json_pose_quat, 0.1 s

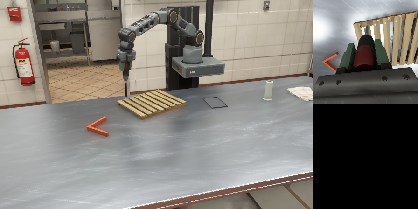R 357 -526 215, -12 -10 -99, -37 93 -5, 35. Base. Camera 1879 -716 638, -89 22 -40, 25 97 -2
{"arm": {"position": [0.357, -0.526, 0.215], "rotation": [0.071, 0.184, -0.980, 0.040], "gripper": 0.035}, "base": [0.000, 0.000, 0.000]}

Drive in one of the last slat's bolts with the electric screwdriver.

{"arm": {"position": [0.364, -0.538, 0.216], "rotation": [0.075, 0.186, -0.979, 0.022], "gripper": 0.026}}
